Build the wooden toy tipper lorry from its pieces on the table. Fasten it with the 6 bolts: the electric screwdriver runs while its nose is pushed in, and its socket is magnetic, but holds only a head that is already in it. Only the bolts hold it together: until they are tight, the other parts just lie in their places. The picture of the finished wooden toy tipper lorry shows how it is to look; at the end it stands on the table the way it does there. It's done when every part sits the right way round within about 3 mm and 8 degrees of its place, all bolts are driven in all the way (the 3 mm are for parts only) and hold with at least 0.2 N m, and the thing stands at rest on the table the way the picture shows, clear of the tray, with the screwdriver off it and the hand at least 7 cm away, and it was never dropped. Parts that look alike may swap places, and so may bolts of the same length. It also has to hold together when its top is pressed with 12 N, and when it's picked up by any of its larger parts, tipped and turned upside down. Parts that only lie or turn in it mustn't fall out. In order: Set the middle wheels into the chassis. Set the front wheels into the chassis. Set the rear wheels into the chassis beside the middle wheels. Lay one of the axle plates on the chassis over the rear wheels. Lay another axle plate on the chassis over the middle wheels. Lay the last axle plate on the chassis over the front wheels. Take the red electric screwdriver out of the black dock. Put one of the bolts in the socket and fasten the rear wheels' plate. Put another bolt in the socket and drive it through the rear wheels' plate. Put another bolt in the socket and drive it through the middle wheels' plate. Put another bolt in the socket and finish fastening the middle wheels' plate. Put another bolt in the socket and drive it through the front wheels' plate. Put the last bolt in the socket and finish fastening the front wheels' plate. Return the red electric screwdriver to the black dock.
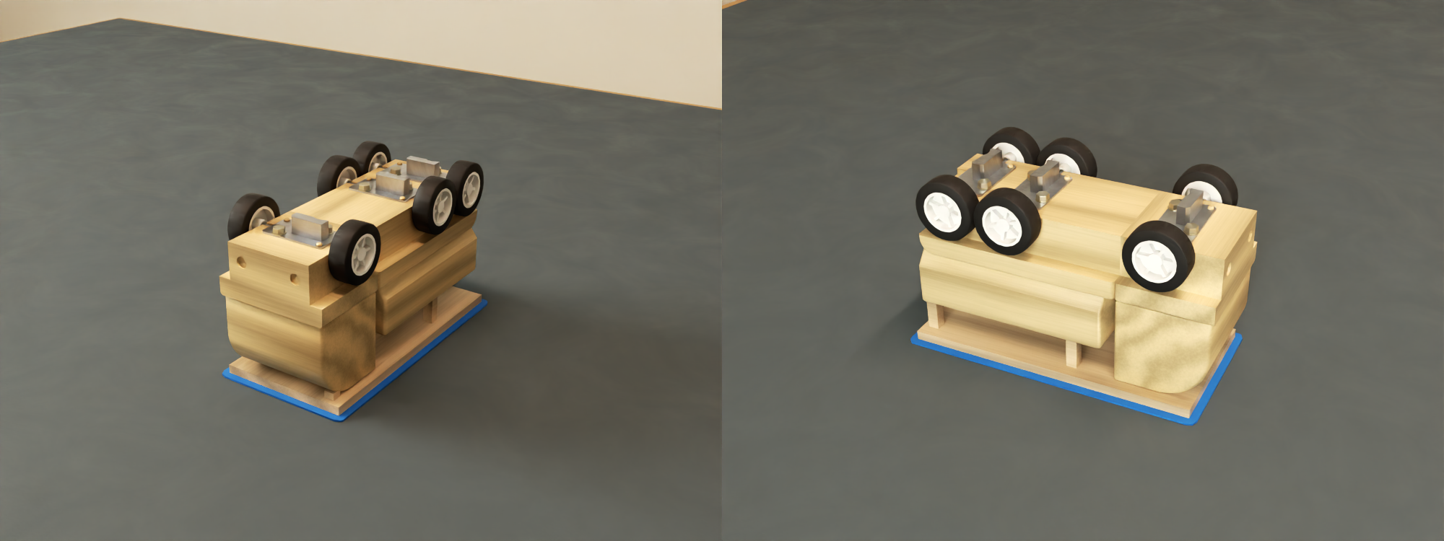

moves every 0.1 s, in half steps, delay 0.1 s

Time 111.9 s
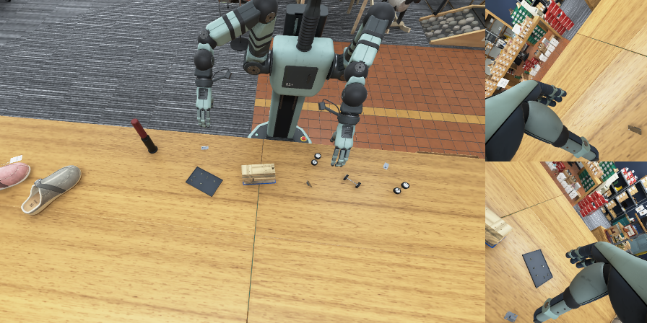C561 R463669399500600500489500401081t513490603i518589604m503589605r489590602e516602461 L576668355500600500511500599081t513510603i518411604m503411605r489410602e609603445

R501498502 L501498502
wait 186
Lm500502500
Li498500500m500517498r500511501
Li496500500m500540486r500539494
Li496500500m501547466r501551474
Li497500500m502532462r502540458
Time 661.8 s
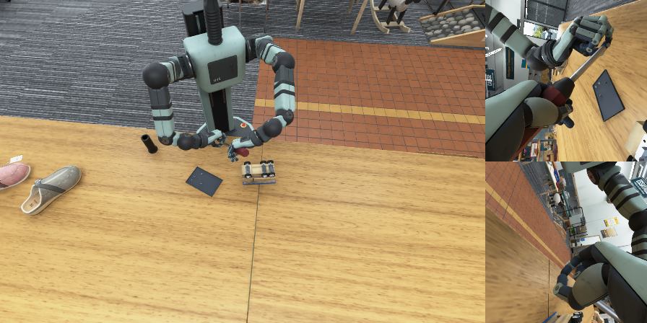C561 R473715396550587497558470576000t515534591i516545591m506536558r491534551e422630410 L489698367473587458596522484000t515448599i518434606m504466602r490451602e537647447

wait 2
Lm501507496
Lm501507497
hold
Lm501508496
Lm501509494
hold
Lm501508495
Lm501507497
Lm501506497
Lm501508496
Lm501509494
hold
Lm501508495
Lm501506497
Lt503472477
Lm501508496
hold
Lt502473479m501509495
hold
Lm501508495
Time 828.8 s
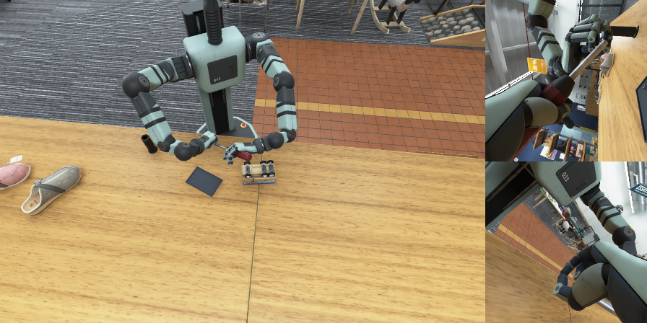C561 R462711393527593524549465580000t515534590i516544592m506536558r491535551e402638407 L483700365440559446576563483000t515446598i518436605m504467602r490451602e540668443

hold
hold
hold
hold
hold
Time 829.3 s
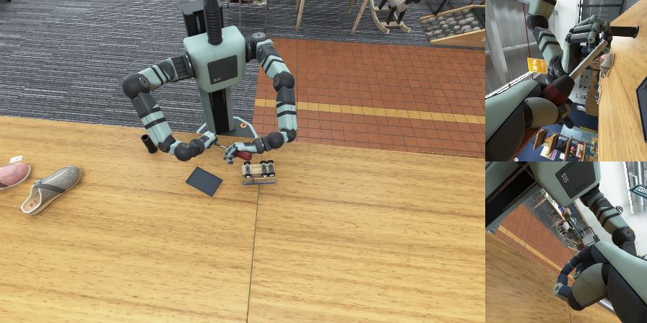C561 R462710394526593525549465580000t515534590i516544592m506536558r491535551e402638407 L483700365439559446576563483000t515446598i518436605m504467602r490451602e540668443

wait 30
Rt499502499
hold
hold
Rt500502499
hold
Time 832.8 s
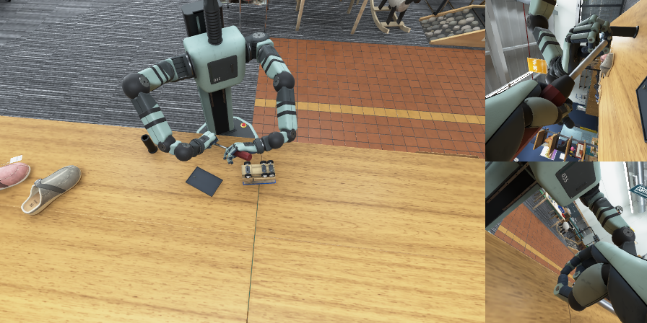C561 R462710394526593525549465580000t514534590i516544592m506536558r491535551e402638407 L483700365439559446576563483000t515446598i518436605m504467602r490451602e540668443

hold
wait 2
Rt501502499
hold
hold
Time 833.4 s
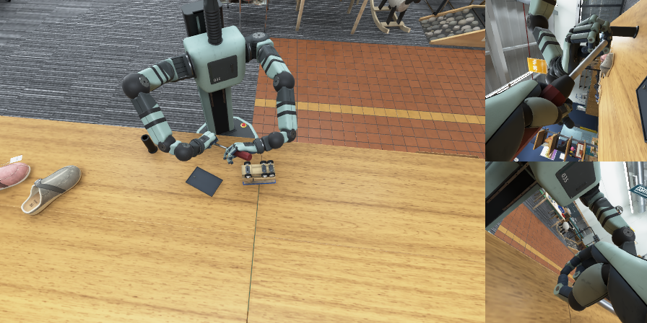C561 R462710394526593525549465580000t514534590i516544592m506536558r491535551e402638407 L483700365439559446576563483000t515446598i518436605m504467602r490451602e540668443

hold
hold
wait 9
R503498503504506499500
R504498502509512498500
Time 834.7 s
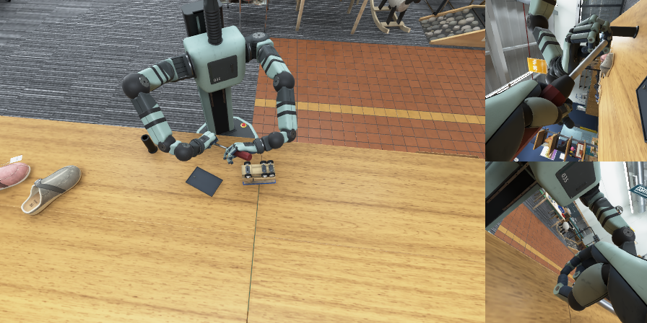C561 R462710394526593525549465580000t514534590i516544592m506536558r491535551e402638407 L483700365439559446576563483000t515446598i518436605m504467602r490451602e540668443

R504496499510514500500
R504494499511516501500
R503494500513516500500
R503496500513516500500
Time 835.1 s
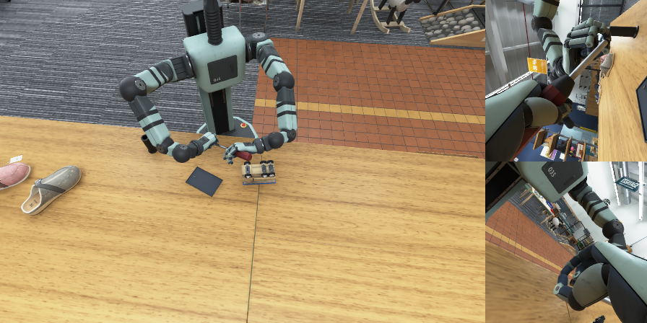C561 R463710393530591529558458570000t514534590i516544592m506536558r491535551e398641406 L483700365439559446576563483000t515446598i518436605m504467602r490451602e540668443

R504496499512514498500
R504496499510512500500
R503496500506508501500
R504496502
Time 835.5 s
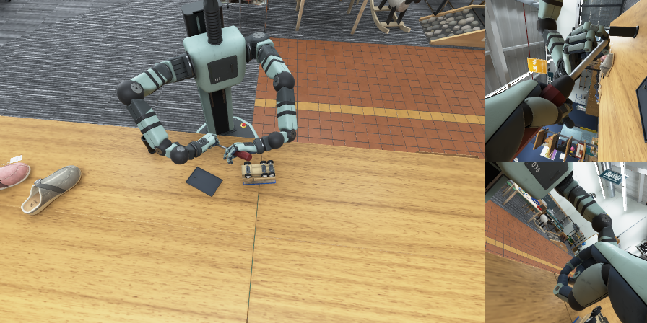C561 R464709392533588534564453561000t514534590i516544592m506536558r491535551e394645406 L483700365439559446576563483000t515446598i518436605m504467602r490451602e540668443

R505496503
hold
R503498503
R503498503
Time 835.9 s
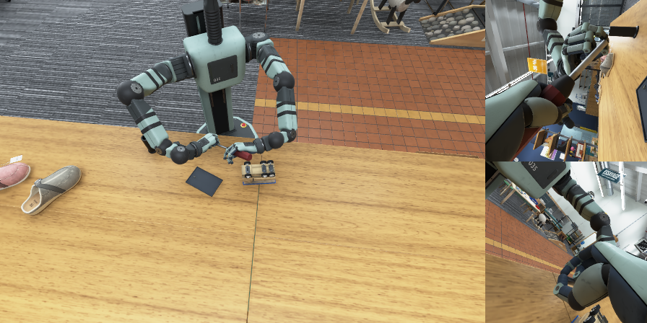C561 R464709392533588534564453560000t514534590i516544592m506536558r491535551e394645406 L483700365439559446576563483000t515446598i518436605m504467602r490451602e540668443

R504496505
R502496506500498500500
R502498506492488499500
R501500504483476498500
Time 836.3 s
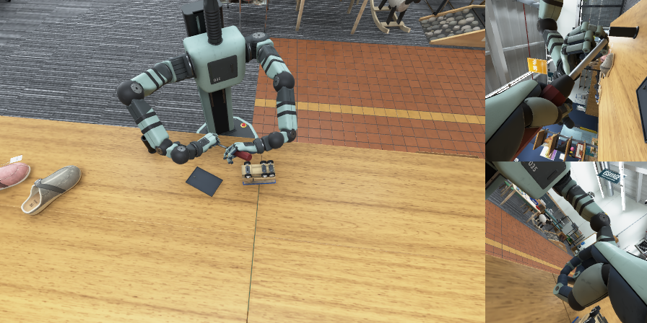C561 R465709393533588534563453561000t515533590i516544592m506536558r491535551e394645406 L483700365439559446576563483000t515446598i518436605m504467602r490451602e540668443

R501500502480470498500
R501498502480470498500
R500498500486482499500
Ri500499499
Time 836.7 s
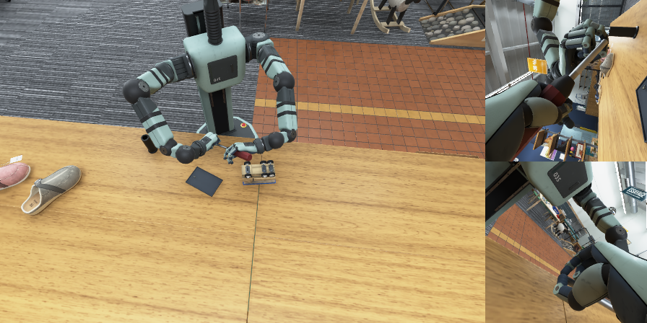C561 R465709392528592528548462579000t515533590i516544592m506536558r491535551e401642405 L483700365439559446576563483000t515446598i518436605m504467602r490451602e540668443

R500498503498498501500
hold
R498500504500500500500
R497502505
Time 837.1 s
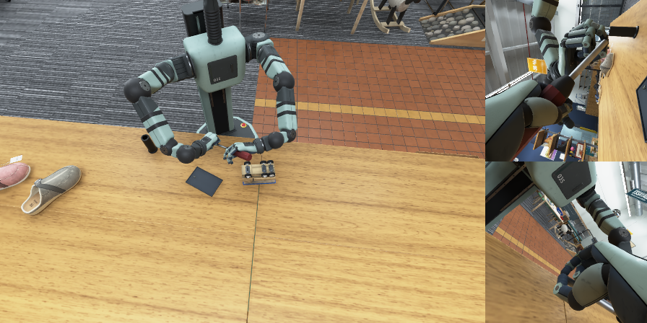C561 R464709392527592527547463580000t515534590i516544592m506536558r491535551e402642405 L483700365439559446576563483000t515446598i518436605m504467602r490451602e540668443

R495502509
R493504511
R492504512
R493504511i500498500 Lm501506497
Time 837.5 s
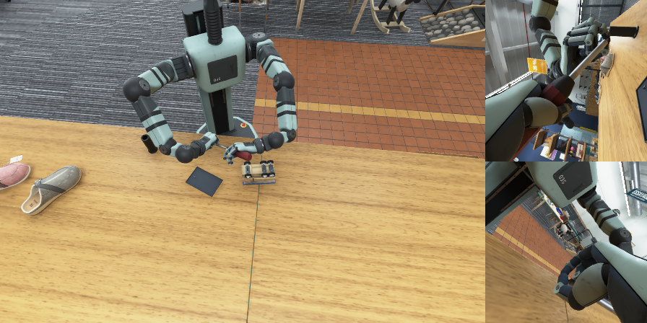C561 R463710393528592527547463580000t515535590i516544591m506536558r491535551e402641405 L483700365439559446576563483000t515446598i518436605m504467602r490451602e540667443

hold
hold
Ri500498499 Lm501507496
Lt502477483
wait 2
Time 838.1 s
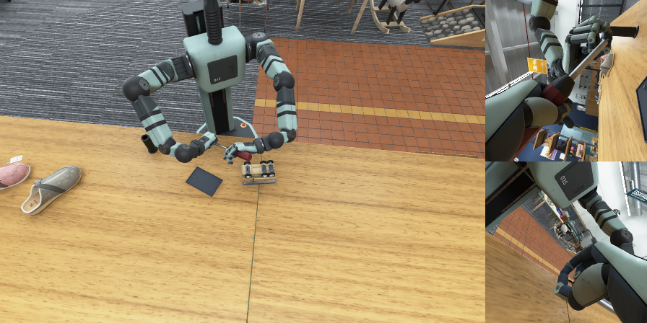C561 R462711394528592527547463580000t515534590i516543592m506536558r491535551e401640406 L483700365439559446576563483000t515446598i518436605m504467602r490451602e540668443

hold
hold
Lt501477483
hold
Lm501508495
hold
hold
Lm501507496
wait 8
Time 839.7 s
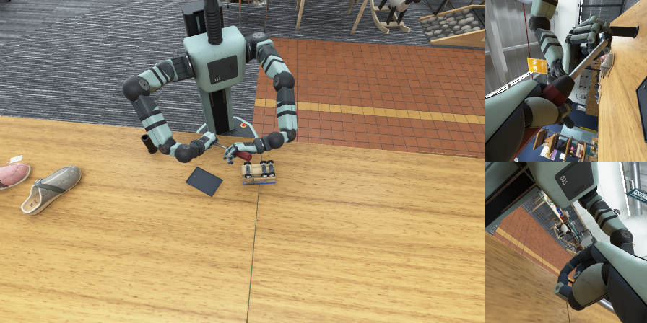C561 R462711394528592527547463580000t515534590i516543592m506536558r491535551e401640406 L483700365439559446576563483000t515446598i518436605m504467602r490451602e540668443

hold
hold
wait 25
R498498504
R487504500497502503500 L512488498495500494500
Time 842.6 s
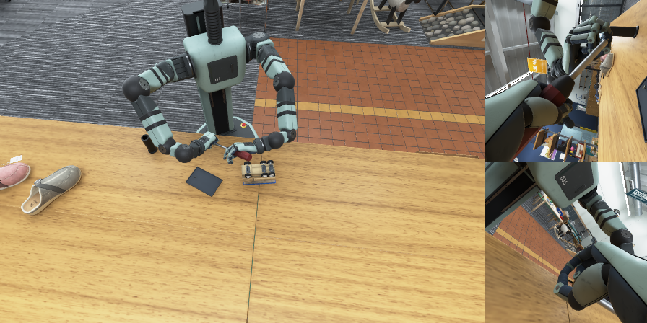C561 R462711394528592527547463580000t515534590i516543592m506536558r491535551e401640406 L483700365439559446576563483000t515446598i518436605m504467602r490451602e540668443

R472510494497506505500 L524474488490500488500
R463524476494510512500i500499499m500500501 L535462482478500476500
R458538454491514518500t500498500i500502499m500500502r500499502 L539456481468500467500
R456546440486518521500t500496501i500505500m500499503r500499504 L539452481463500461500
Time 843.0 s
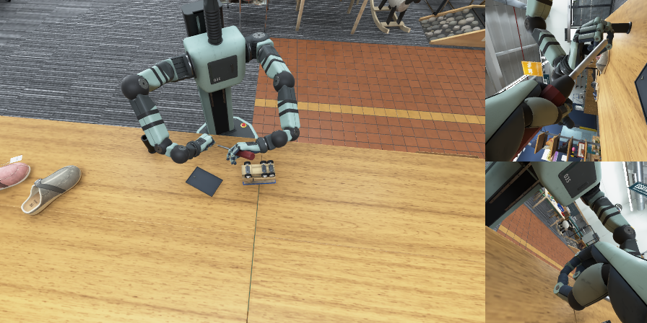C561 R457713391525594524552467579000t515534590i516543592m506536558r491535551e401639406 L488696362445559441581554478000t515446598i518436605m504467602r490451602e540667443

R455548436486520521500 L537456485462498459500
R458546436486520521500i499504501m500500502 L530460489462498459500
R458546439485520520500m499501502 L526464491465498457500
R463542445485518517500t500499500 L522472492466498455500
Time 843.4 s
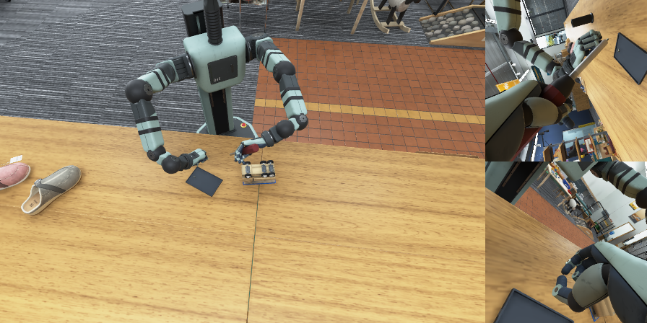C561 R447724376512598512567483572000t515531591i516548592m506535561r492534555e403643404 L496687356463554424593519468000t515446598i518436605m504467602r490451602e538654445

R468538454486516514500 L521478494466496455500
R479534468490510510500 L518490493467496457500
R490530485495506507500 L516500495470494457500
R497520497 L512514498482496471500e471474508
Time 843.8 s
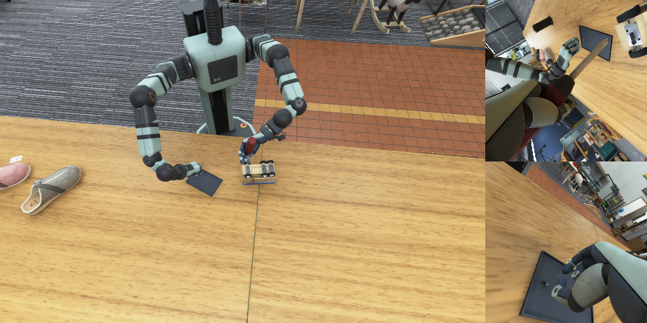C561 R440733365503600503576496565000t515530591i515549592m505536562r492534555e406648402 L501683353481542411593479470000t515446598i518436605m504467602r490451602e529638448

L507522502491498486500
L504518505e510508497
hold
hold
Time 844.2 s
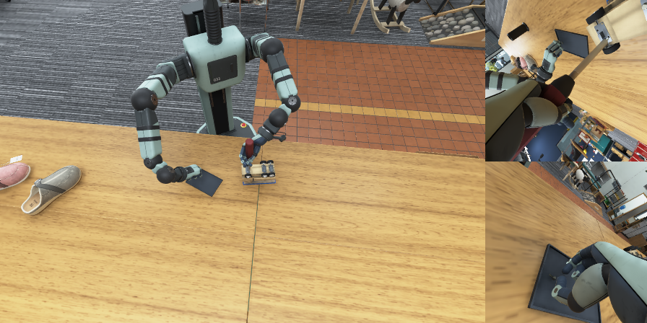C561 R440736364502600502576498564000t515530591i515549592m505536562r492534555e406649401 L503687352488536407590464474000t515446598i518436605m504467602r490451602e525634450

L499496506
hold
hold
R503498503
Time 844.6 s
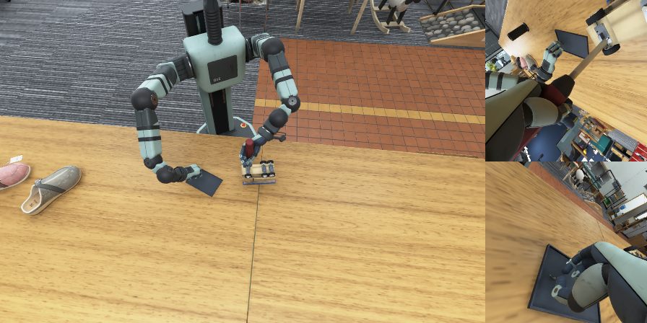C561 R439736364502600502576498564000t515530591i515549592m505536562r492534555e406649401 L503687353488536408590464474000t515446598i518436605m504467602r490451602e525634450

hold
hold
hold
hold
hold
Lt501477484
hold
Lt501477483
Lt502475482
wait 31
Lt502476482
hold
hold
hold
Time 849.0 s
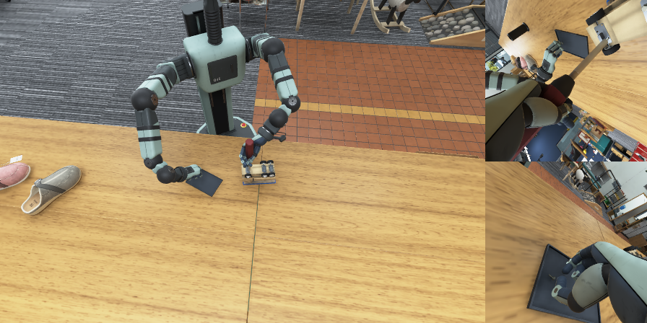C561 R440736364502600502576498564000t515530591i515549592m505536562r492534555e406649401 L503687352488536408590465474000t515446598i518436605m504467602r490451602e525634450

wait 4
L500502503
L498506504t501477484
L498506504
Lt502477483
Lt502475481
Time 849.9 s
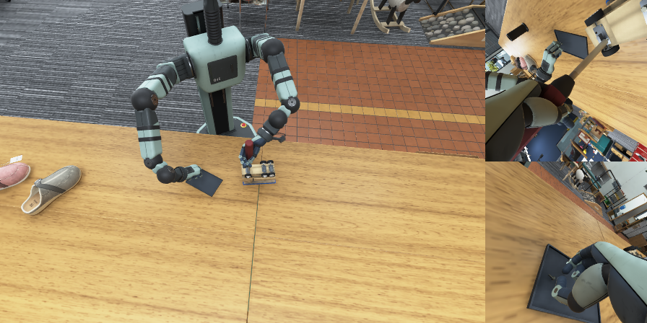C561 R440736364502600502576498564000t515530591i515549592m505536562r492534555e406649401 L503688352488536408590465474000t515448599i518436605m504467602r490451602e525635450

hold
Lt502477483
hold
Lt501478484
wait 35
Lt502477484
hold
Lt502477483
Lt502475482
hold
Lt502477483
hold
hold
L501498504
L501504504
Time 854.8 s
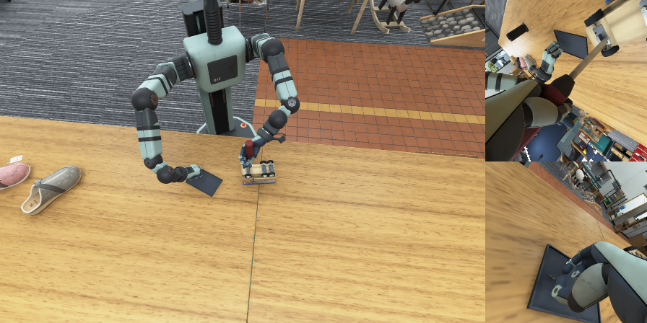C561 R440736364502600502576498564000t515530591i515549592m505536562r492534555e406649401 L503688352488536408590465474000t515446598i518436605m504467602r490451602e525635450

L501508504
L501510504
L500512503
L500508503
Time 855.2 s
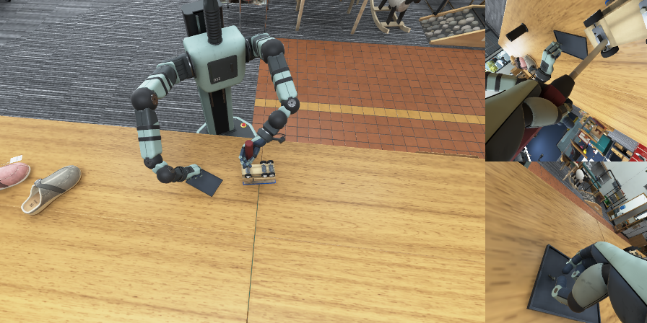C561 R440736364502600502576498564000t515530591i515549592m505536562r492534555e406649401 L503689352488536408590465475000t515446598i518436605m504467602r490451602e525635449

hold
L501506504
hold
hold
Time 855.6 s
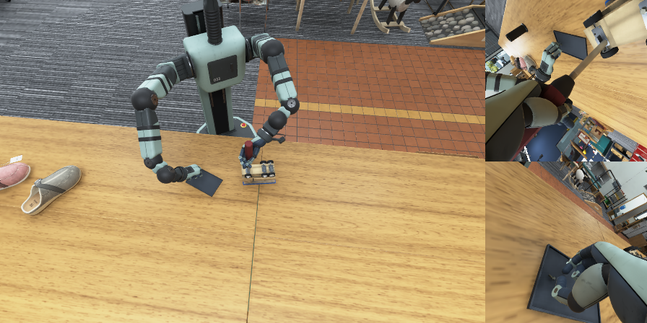C561 R440736364502600502576498564000t515530591i515549592m505536562r492534555e406650401 L503689352488536408590465474000t515446598i518436605m504467602r490451602e525636449

hold
hold
hold
Lt501478484e494512492
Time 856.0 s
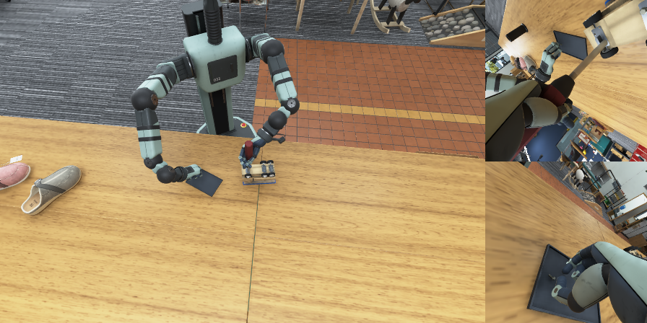C561 R440736364502600502576498564000t515530591i515549592m505536562r492534555e406650401 L503689352488536408590465474000t515446598i518436605m504467602r490451602e525636449

hold
R500500503500498500500
R498508507500492500500
R495520509499486498500 L501508504
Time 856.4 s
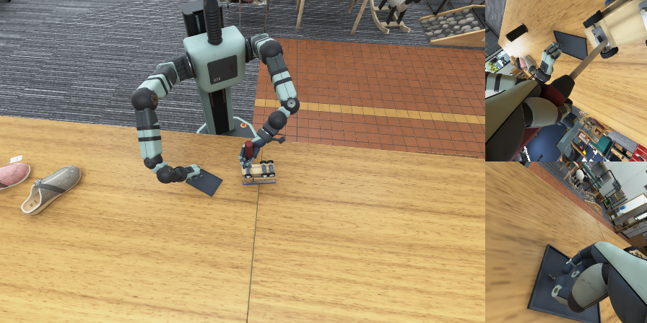C561 R440736364502600502576498565000t515530591i515549592m505536562r492534555e406650401 L503689352488536408590465474000t515446598i518436605m504467602r490451602e524636449

R495524509499488498500
R498520507500494500500
R501510504 Lt502478484
hold
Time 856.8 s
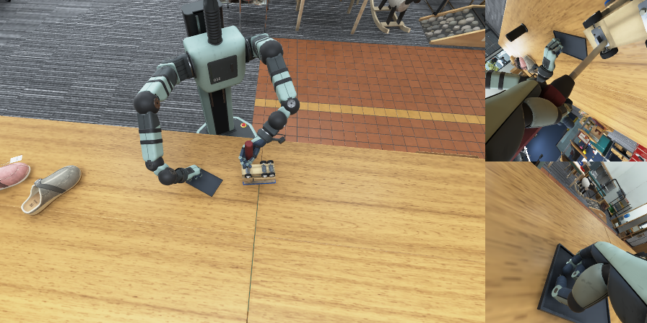C561 R439741366502600502571497570000t515530591i515549592m505536562r492534555e407653400 L503689352488536408590465474000t515446598i518436605m504467602r490451602e524636449

hold
hold
L501508502
hold
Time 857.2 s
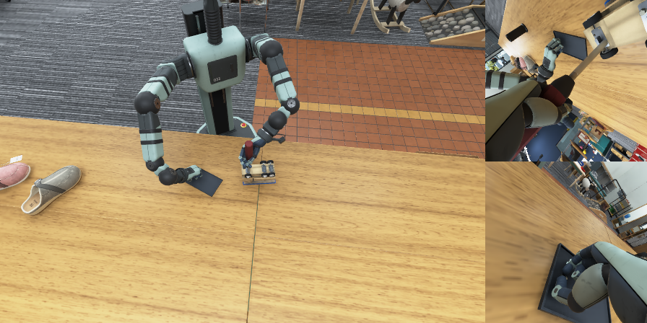C561 R439741366502600502571497571000t515530590i515549591m505536562r492534555e408653400 L503689353488536408590465474000t515446598i518436605m504467602r490451602e524636449

hold
hold
Lm501508495
Rt500503500i501497500
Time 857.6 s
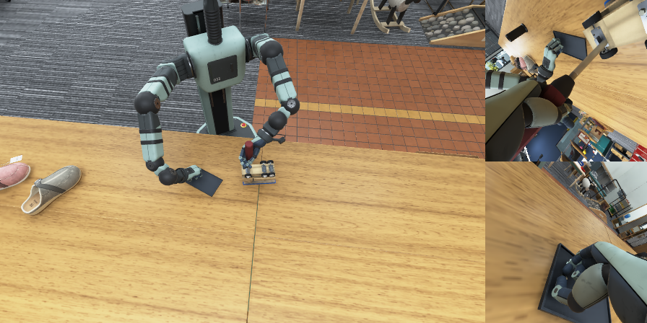C561 R439741366502600502571497571000t515530590i515549591m505536562r492534555e408653400 L503690352488536408590465474000t515446598i518436605m504467602r490451602e524637449

Rt500505500i501495500 L501508504
Lm501507496
Rt500504500i500496500
Rt500499500i499500500 L500506503
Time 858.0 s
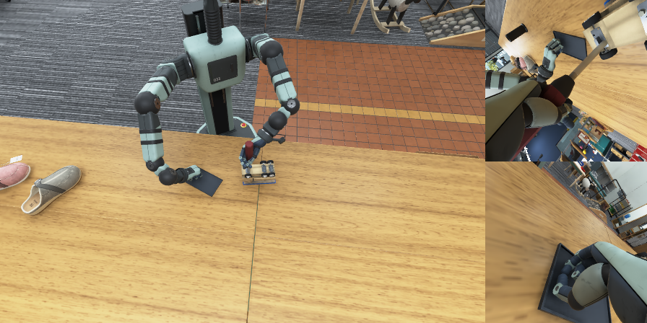C561 R439741366502600502571497571000t515534590i516545591m505536562r492534555e408653400 L503690352488536408590465474000t515446598i518436605m504467601r490451602e524637449

Rt500500499i500499499m500500498r500500499
Rr500500498 L498508504m501506497
Rt500502499i500498499m500500497r500500497 L500508503m501507495
Ri500498500
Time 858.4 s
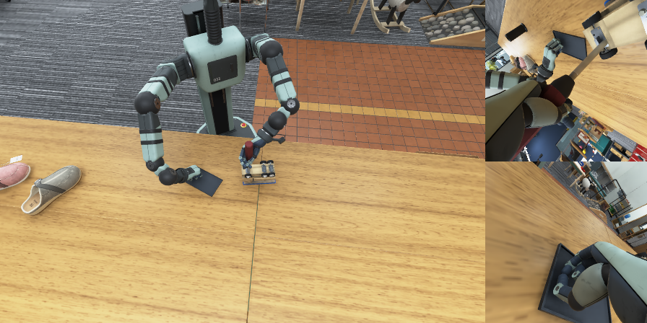C561 R439741366502600502571497571000t515534590i516545591m505536561r492534554e408653400 L503690352488536408590465475000t515446598i518436605m504467602r490451602e524636449

Rm500500498r500501498 Lm501507496
hold
hold
R500500503
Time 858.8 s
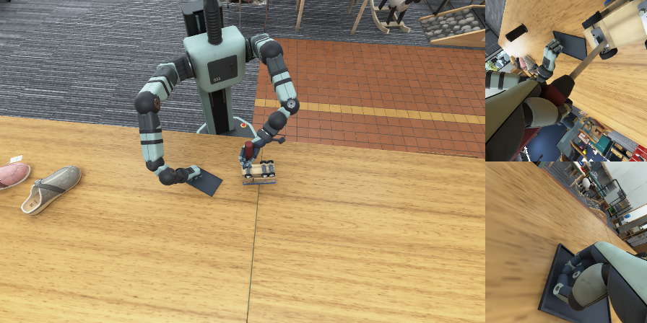C561 R439741366502600502571497571000t514534590i516545591m505536558r491535552e408653400 L503690352488536408590465474000t515446598i518436605m504467602r490451602e524637449

R500494503
R500488503
R501484502
R501480502
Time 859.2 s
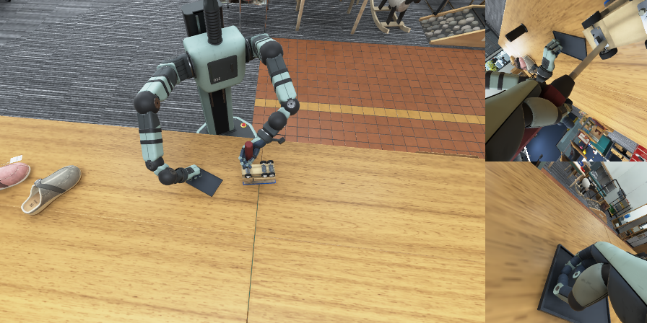C561 R438740366502600502571497570000t514534590i516545592m505536558r492535551e407652400 L503690352488536408590465474000t515446598i518436605m504467602r490451602e524637448

R501478502
R501482502
hold
hold
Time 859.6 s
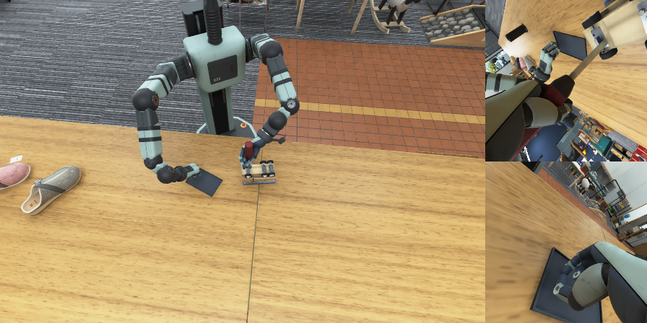C561 R438736366502600502571497570000t514534590i516545592m505536558r492535551e407650401 L503690352488536408590465474000t515446598i518436605m504467602r490451602e524637448

hold
hold
hold
hold
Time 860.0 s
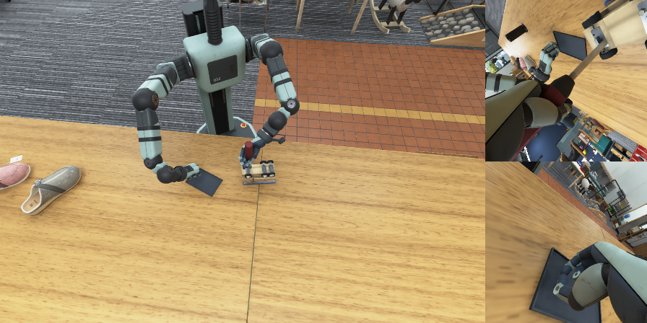C561 R439736366502600502571497570000t514534590i516545592m505536558r492535551e407650401 L503690352488536408590465474000t515446598i518436605m504467602r490451602e524637449

Rt500501500 L501502504
L501496504e510500500
L501488504
L501482504
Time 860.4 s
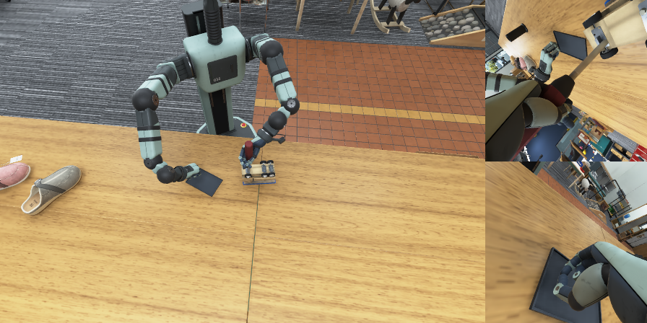C561 R438736366502600502571497570000t514534590i516545592m505536558r492535551e407650401 L503689352488537408590465474000t515446598i518436605m504467602r490451602e525636449

R501496504 L502470506
Ri501498498 L502468509
L501480507
L501492504
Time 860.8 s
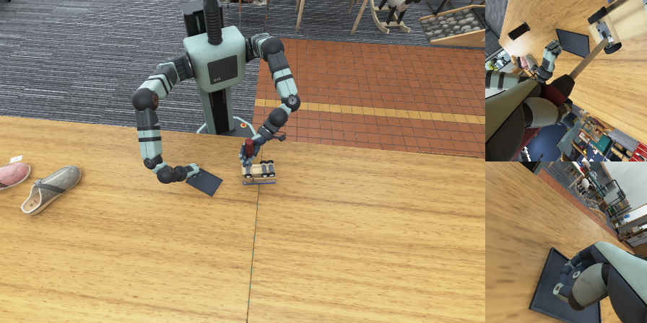C561 R439736366502600502571497570000t514534590i516545592m505536558r492535551e407649401 L503685353488536408590465474000t515446598i518436605m504467602r490451602e525634450

Ri500498499
L503498503
Rt501502499
hold
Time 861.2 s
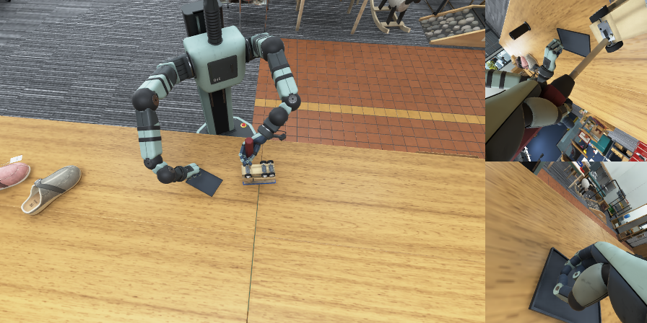C561 R439736365502600502571497570000t514534590i516545591m505536558r492535551e407649401 L503684353488536408590465474000t515446598i518436605m504467602r490451602e525633450

Lt502478485
hold
Lt502477484
Lt502476483
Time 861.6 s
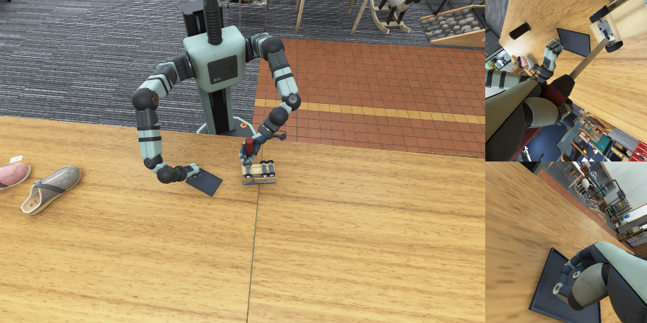C561 R439736366502600502571497570000t515534590i516545591m505536558r492535551e407649401 L503684353488536408590465474000t515447599i518436605m504467602r490451602e525633450

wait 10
Lt502476483
hold
hold
hold
hold
hold
hold
Rt499502500
Lt502476482
hold
Rt500501499
Lt502478484
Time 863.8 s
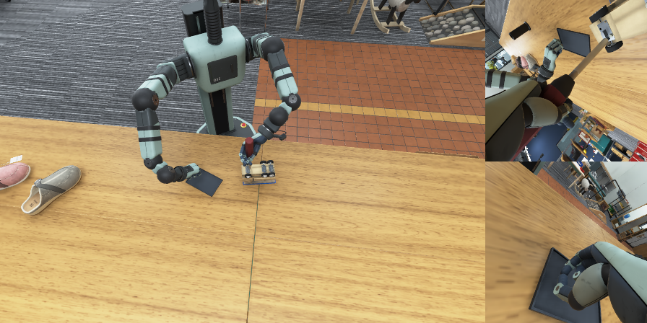C561 R439736366502600502571497570000t514534591i516545592m505536558r492535551e407649401 L503684353488536408590465474000t515446598i518436605m504467602r490451602e525633450

hold
Rt501502499
hold
hold
